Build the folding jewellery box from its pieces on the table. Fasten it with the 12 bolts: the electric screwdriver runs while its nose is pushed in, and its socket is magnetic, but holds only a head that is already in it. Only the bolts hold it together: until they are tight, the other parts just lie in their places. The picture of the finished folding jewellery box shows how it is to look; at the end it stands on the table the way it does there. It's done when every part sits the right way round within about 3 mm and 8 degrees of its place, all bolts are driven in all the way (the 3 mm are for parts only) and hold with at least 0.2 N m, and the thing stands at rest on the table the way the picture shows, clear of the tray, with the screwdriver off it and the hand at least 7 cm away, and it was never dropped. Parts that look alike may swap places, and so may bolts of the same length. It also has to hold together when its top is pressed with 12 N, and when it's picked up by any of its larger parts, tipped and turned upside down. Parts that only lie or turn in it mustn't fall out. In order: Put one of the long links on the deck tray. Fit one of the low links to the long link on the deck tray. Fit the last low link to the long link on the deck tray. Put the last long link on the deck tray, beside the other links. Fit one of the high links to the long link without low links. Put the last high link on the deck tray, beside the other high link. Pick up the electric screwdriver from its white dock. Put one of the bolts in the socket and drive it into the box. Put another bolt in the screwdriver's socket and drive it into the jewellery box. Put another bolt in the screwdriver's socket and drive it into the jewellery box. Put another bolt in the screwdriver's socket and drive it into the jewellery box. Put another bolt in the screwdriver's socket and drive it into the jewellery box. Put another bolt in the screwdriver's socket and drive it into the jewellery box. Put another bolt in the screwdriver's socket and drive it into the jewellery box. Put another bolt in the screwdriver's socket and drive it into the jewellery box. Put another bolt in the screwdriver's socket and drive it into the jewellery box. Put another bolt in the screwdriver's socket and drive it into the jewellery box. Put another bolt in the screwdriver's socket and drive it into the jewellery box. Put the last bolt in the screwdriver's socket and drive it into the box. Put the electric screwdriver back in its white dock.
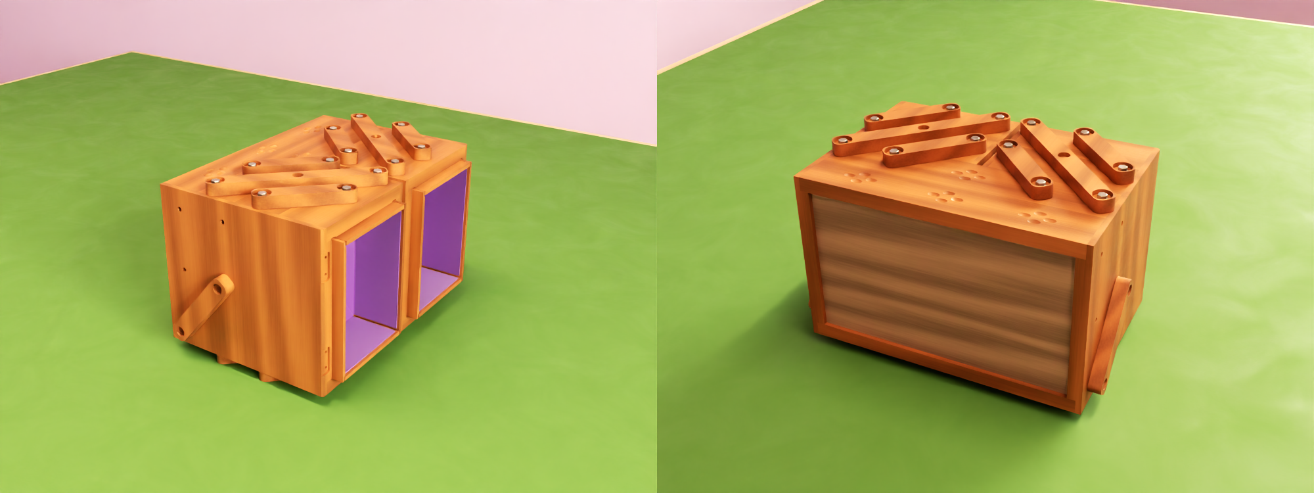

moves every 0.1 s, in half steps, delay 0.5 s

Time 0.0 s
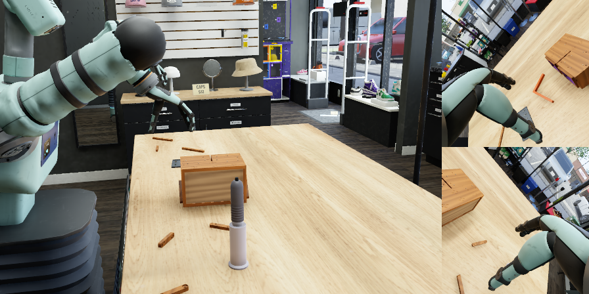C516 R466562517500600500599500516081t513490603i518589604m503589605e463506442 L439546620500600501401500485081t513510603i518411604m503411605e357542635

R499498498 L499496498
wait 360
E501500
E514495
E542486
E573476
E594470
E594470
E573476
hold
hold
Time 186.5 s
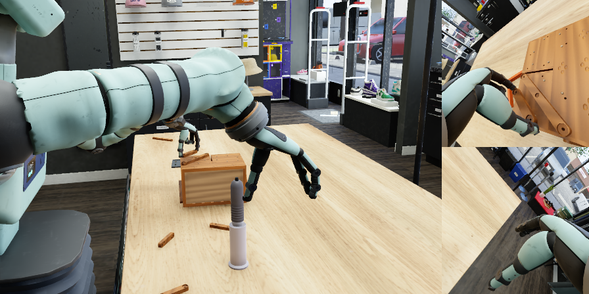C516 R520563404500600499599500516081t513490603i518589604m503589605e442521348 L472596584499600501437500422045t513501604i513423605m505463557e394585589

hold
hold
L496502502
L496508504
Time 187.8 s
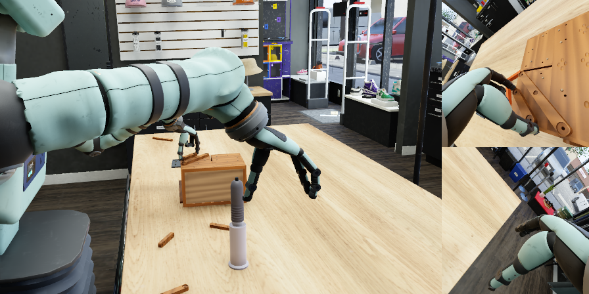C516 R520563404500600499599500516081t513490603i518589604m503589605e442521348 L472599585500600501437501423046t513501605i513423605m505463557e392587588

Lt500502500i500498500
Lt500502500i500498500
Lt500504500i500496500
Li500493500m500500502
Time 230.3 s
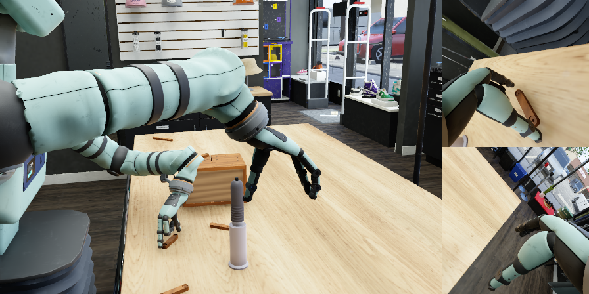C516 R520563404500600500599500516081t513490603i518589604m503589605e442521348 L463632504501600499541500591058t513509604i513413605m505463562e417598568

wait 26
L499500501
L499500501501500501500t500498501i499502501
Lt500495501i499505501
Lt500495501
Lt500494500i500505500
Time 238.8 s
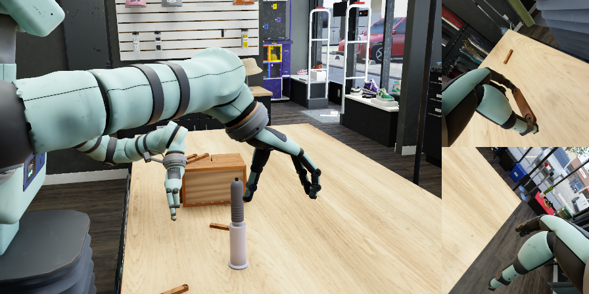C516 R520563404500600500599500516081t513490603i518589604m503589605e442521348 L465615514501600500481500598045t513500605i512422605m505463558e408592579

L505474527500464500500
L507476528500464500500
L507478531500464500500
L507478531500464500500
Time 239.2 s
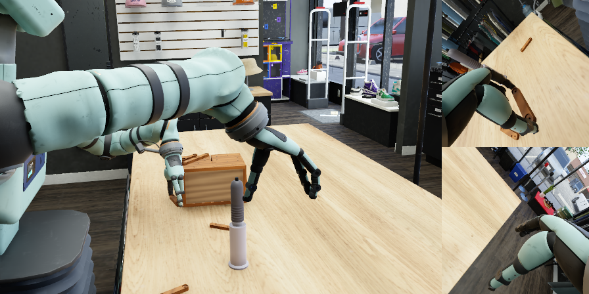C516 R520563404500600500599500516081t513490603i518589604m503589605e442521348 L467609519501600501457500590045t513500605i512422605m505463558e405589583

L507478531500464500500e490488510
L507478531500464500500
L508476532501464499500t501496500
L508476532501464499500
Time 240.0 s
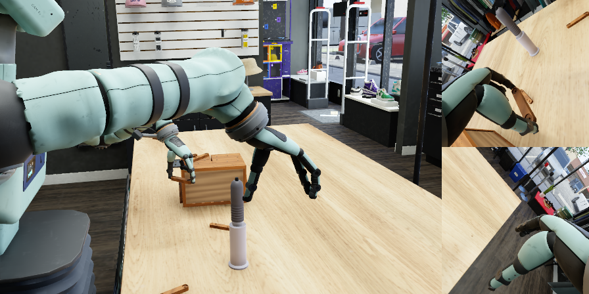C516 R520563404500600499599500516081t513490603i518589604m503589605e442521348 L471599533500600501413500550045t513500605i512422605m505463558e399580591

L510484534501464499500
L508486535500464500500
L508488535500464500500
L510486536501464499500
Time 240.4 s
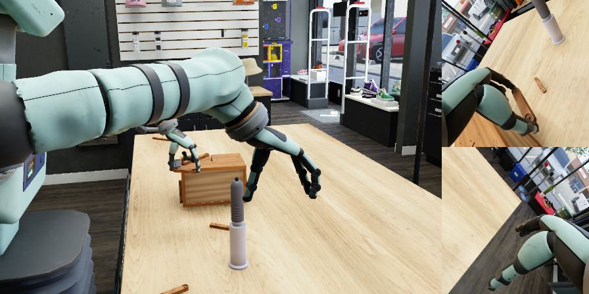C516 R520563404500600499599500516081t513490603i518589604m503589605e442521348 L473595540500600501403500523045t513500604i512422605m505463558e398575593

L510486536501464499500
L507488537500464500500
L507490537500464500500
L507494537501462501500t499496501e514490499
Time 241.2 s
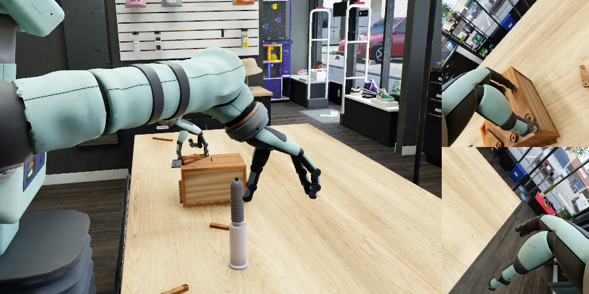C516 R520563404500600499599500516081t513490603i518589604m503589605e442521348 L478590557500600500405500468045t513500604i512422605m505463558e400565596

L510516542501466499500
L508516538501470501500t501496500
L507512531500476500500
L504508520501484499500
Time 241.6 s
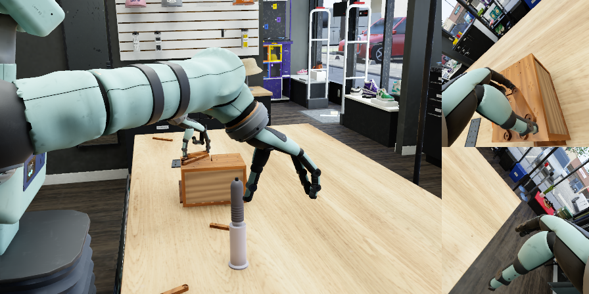C516 R520563404500600499599500516081t513490603i518589604m503589605e442521348 L480592566499600500418499442045t512500605i513422605m505463558e401563596

L500502511501490499500
L499498504
hold
hold
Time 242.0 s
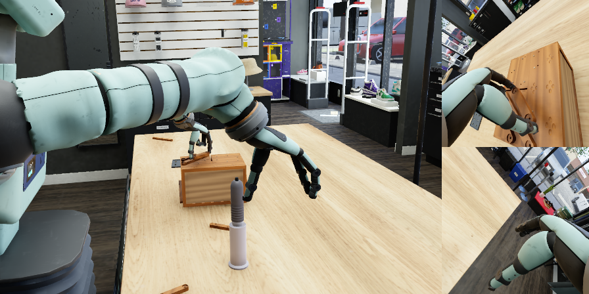C516 R520563404500600499599500516081t513490603i518589604m503589605e442521348 L482596574499600500434499425045t513500605i513422605m505463558e403564595

hold
hold
hold
hold
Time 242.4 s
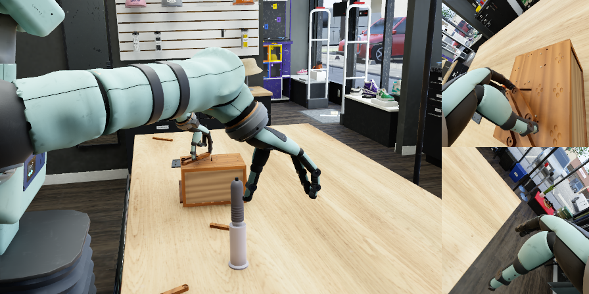C516 R520563404500600499599500516081t513490603i518589604m503589605e442521348 L483596576500600501437500422045t513500605i513422605m505463558e403564595

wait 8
Lt499496501
hold
hold
Lt500495500
hold
Lt501496500
hold
hold
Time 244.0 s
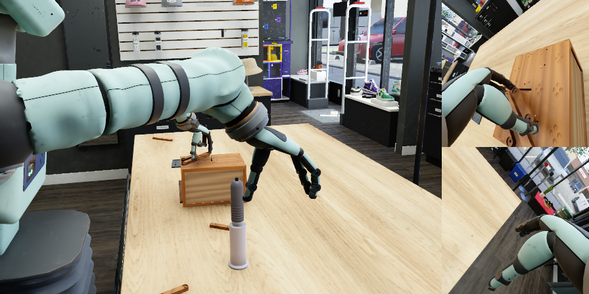C516 R520563404500600499599500516081t513490603i518589604m503589605e442521348 L483596576500600501437500422045t512500605i513422605m505463558e404564595

hold
hold
hold
hold
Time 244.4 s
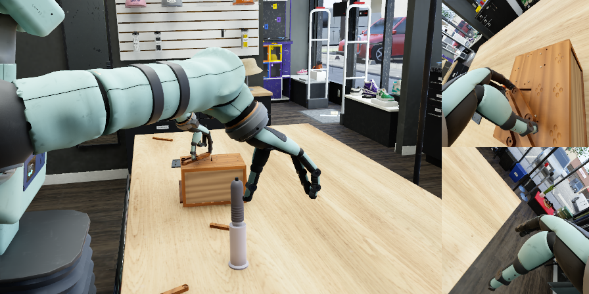C516 R520563404500600499599500516081t513490603i518589604m503589605e442521348 L483596576500600501437500422045t513500605i512422605m505463558e404564595

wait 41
Lt499496501
hold
hold
Lt500496500
Lt501496500
hold
hold
hold
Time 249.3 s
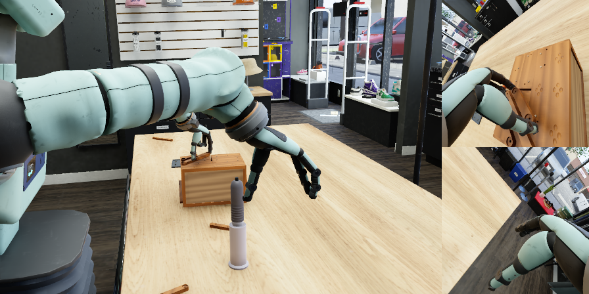C516 R520563404500600499599500516081t513490603i518589604m503589605e442521348 L483596576500600501437500422045t512500605i512422605m505463558e404564595

hold
hold
hold
hold
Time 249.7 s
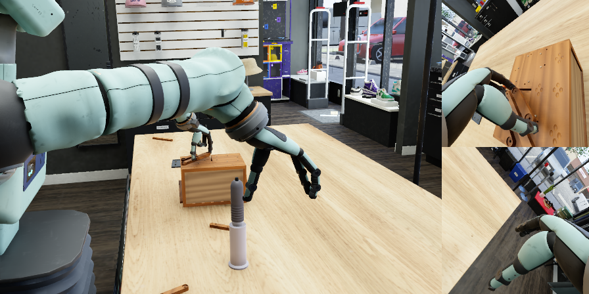C516 R520563404500600499599500516081t513490603i518589604m503589605e442521348 L483596576500600501437500422045t513500605i512422605m505463558e404564595

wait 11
L497498500
L497502500500500497500
L496504499498500496500
L496510499498500496500
L497512500
L499510499
L499504499
L497500500
Lt500497500i500503500
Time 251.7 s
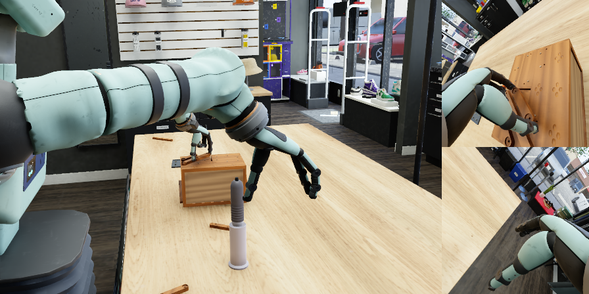C516 R520563404500600499599500516081t513490603i518589604m503589605e442521348 L483598576501600500437501422045t513500605i512422605m505463558e402565595

Lt500499500i500501500
Lt500501500i500499500
Lt500501500i500498500
Lt500502500i500498500
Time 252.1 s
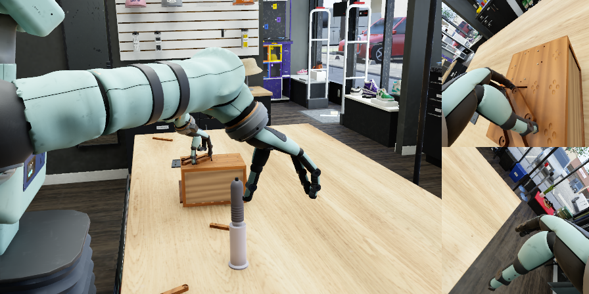C516 R520563404500600499599500516081t513490603i518589604m503589605e442521348 L483600576502600500437501422045t513500605i512422605m505463558e402566595

Lt500502500i500497500
Lt500505500i500494500m500500501
Lt500504500m500500503
Li500498500
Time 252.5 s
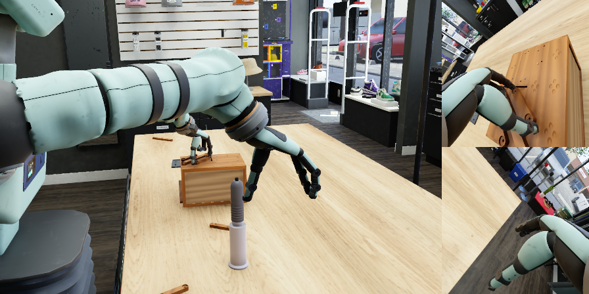C516 R520563404500600499599500516081t513490603i518589604m503589605e442521348 L483600576502600500437501422047t513501604i512421605m505463558e402566595

Lm500500503
hold
hold
Lm500500501
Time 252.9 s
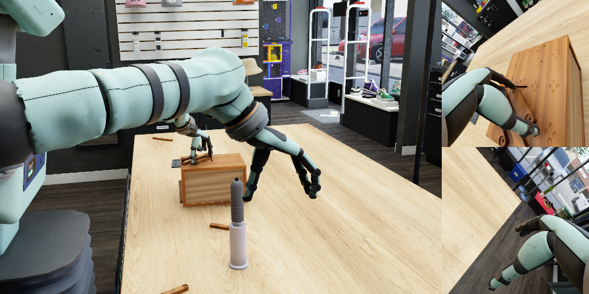C516 R520563404500600499599500516081t513490603i518589604m503589605e442521348 L483600576502600500437501422054t513505604i512415605m505463558e402566595

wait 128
L499496499
L499482499
L497466500
L497450500
L499440499e513478501
L499448499
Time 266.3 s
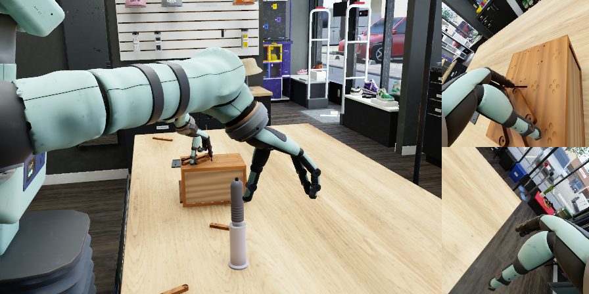C516 R520563404500600499599500516081t513490603i518589604m503589605e442521348 L483600576502600500437501422055t513507604i512414605m505463562e402566595

L497464500
L499480501
hold
hold
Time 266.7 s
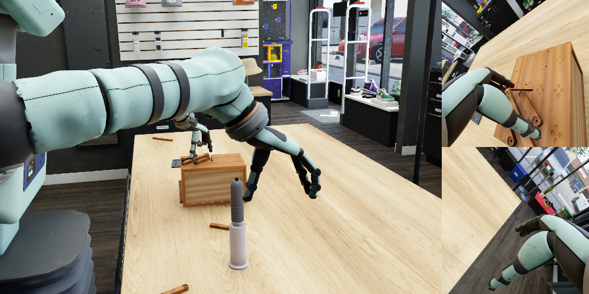C516 R520563404500600499599500516081t513490603i518589604m503589605e442521348 L483592576502600500437501422055t513507604i512414605m505463562e403561596

hold
hold
hold
hold
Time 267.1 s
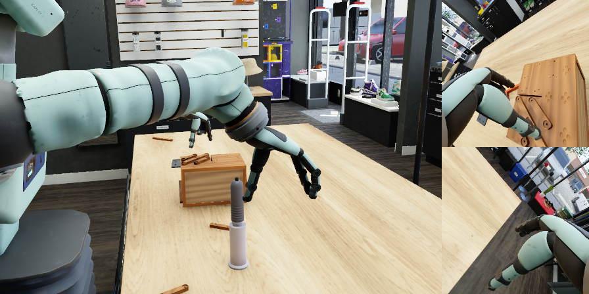C516 R520563404500600499599500516081t513490603i518589604m503589605e442521348 L483586576502600500437501422055t513507604i512414605m505463562e404559596

B500503500
B500509500
B500516500
B500523500
B500529500
B500535500
B500541500
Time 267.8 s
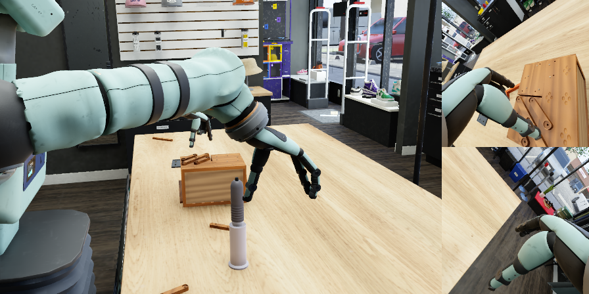C516 R520563404500600500599500516081t513490603i518589604m503589605e442521350 L483586576502600500437501422055t513507604i512414605m505463562e404559598

B500547500
B500552500
B500557500
B500560500
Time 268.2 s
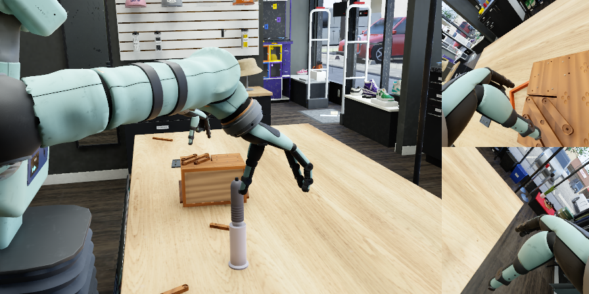C516 R518563416500600500599500516081t513490603i518589604m503589605e440521362 L481586588502600500437501422055t513507604i512414605m505463562e401559610

B500563500
B500567500
B500569500
B500570500
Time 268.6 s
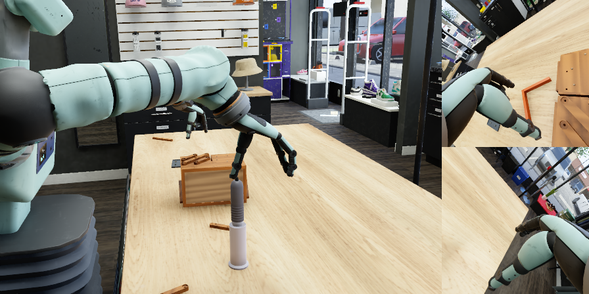C516 R514563437500600500599500516081t513490603i518589604m503589605e436521385 L477586609502600500437501422055t513507604i512414605m505463562e398559632

B500571500
B500571500
B500571500
B500569500
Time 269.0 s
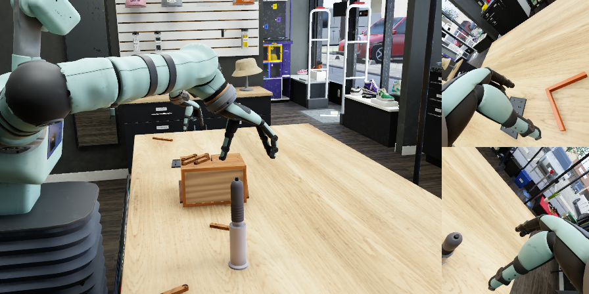C516 R509563465500600500599500516081t513490603i518589604m503589605e432521414 L473586637502600500437501422055t513507604i512414605m505463562e393559661

B500567499
B500565499
B500561500
B500557500
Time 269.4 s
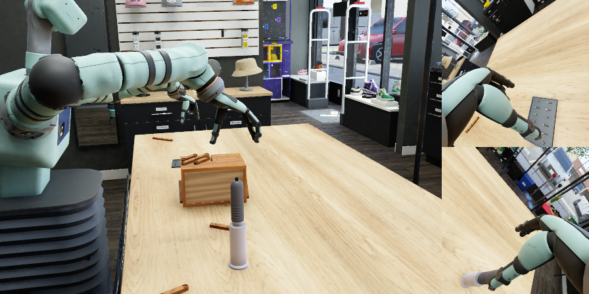C516 R504563497500600499599500516081t513490603i518589604m503589605e426521445 L467586669502600500437501422055t513507604i512414605m505463562e388559692

B500553500
B500548500
B500543500
B500537500
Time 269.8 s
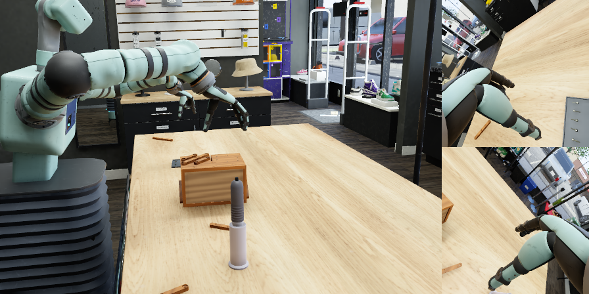C516 R499563526500600499599500516081t513490603i518589604m503589605e422521473 L463586698502600500437501422055t513507604i512414605m505463562e383559721

B500531500
B500525500
B500518500
B500511500
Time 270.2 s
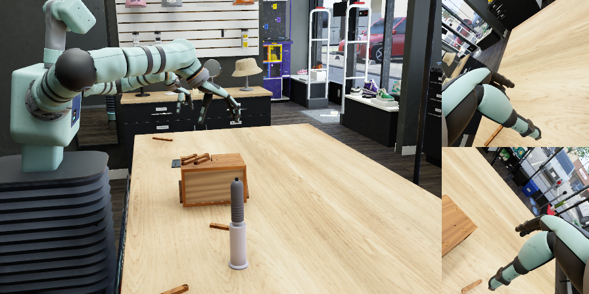C516 R496563548500600499599500516081t513490603i518589604m503589605e418521494 L459586720502600500437501422055t513507604i512414605m505463562e380559742

hold
hold
hold
hold
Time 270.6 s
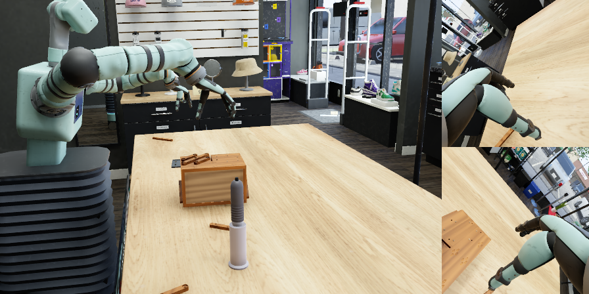C516 R494563561500600499599500516081t513490603i518589604m503589605e416521506 L457586733502600500437501422055t513507604i512414605m505463562e378559753

hold
hold
hold
hold
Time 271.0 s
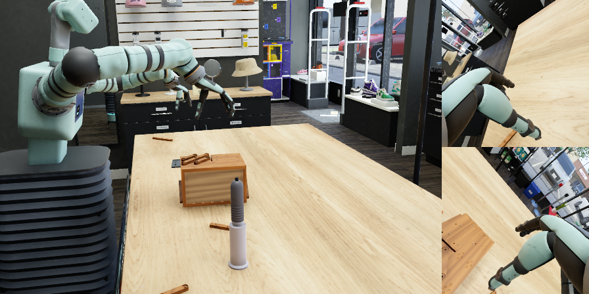C516 R493563562500600499599500516081t513490603i518589604m503589605e416521507 L457586734502600500437501422055t513507604i512414605m505463562e378559755

hold
hold
hold
hold
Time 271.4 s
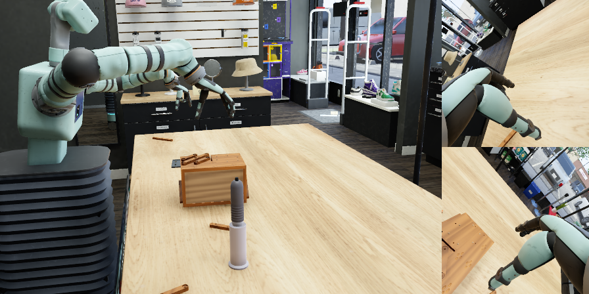C516 R493563562500600499599500516081t513490603i518589604m503589605e416521507 L457586735502600500437501422055t513507604i512414605m505463562e378559754

hold
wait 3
E498501
E481504
E452509
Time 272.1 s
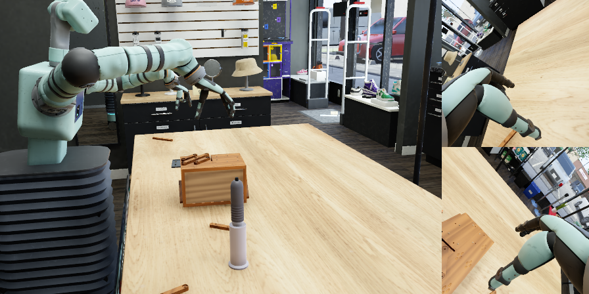C516 R493563562500600499599500516081t513490603i518589604m503589605e416521507 L457586734502600500437501422055t513507604i512414605m505463562e378559754

E420515
E401519
E401519
E422515
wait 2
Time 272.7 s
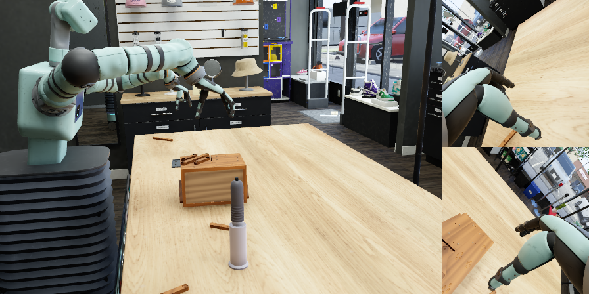C516 R493563562500600499599500516081t513490603i518589604m503589605e416521507 L457586734502600500437501422055t513507604i512414605m505463562e378559754

hold
hold
hold
hold
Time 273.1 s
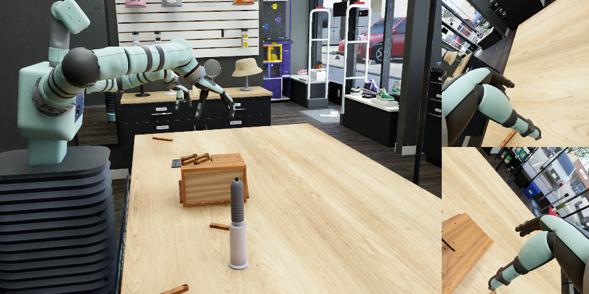C516 R493563562500600499599500516081t513490603i518589604m503589605e416521507 L457586734502600500437501422055t513507604i512414605m505463562e378559754

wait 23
Li501500500m500500503
Lt500502500i503498500m499498517
Lt500503499i506497499m499480535
Lt500503499i506496499m500460537
Li505497499m501450524
Lm501469509
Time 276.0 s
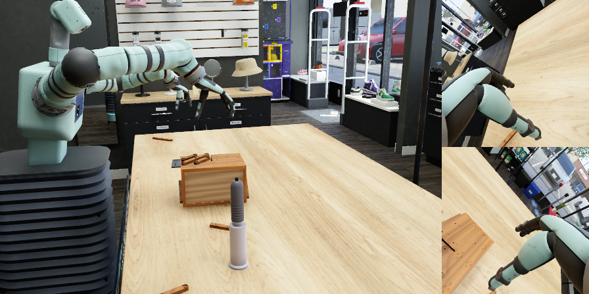C516 R493563562500600499599500516081t513490603i518589604m503589605e416521507 L457586734502600500437501422055t513507604i513415605m505464563e378559754

Lm501481501
hold
hold
hold
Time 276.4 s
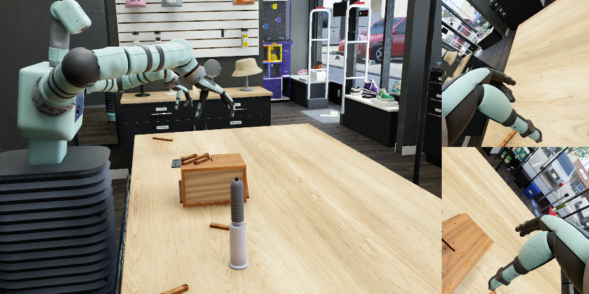C516 R493563562500600499599500516081t513490603i518589604m503589605e416521507 L457586734502600500437501422077t513510604i519411604m505429604e378559754

hold
hold
L491492506
L480484518500498500500
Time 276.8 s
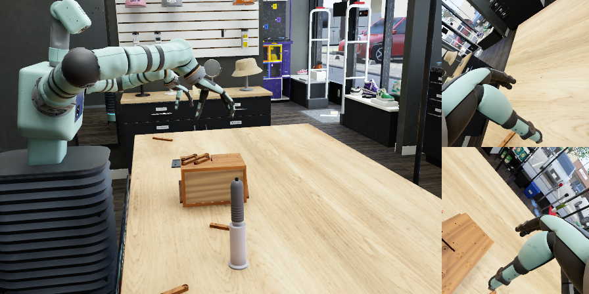C516 R493563562500600499599500516081t513490603i518589604m503589605e416521507 L457586734502600500437501422081t513510603i520411604m506410605e378559754

L467474534t500496501i500504501m500501500
L453468552500496500500t500491502i500506502m500503500
L442476564500494502500t500482503i499510503m500507501e427460516
L438494567t501472502i499515503m500513501
L438514565502496502500t501475500i499513501m500512500e420480504
L440528564502494502500t501472496i499515500m500514499
